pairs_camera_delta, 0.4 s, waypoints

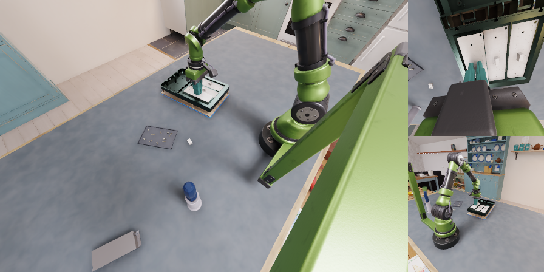R -28 -209 675, 0 54 84, 55 -70 45, 7. Camera 533, 0 -55 -84

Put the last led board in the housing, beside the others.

position x=+0 y=+2 z=+3 rotation rx=+0.0 ry=-0.1 rz=+0.0 grip=-7
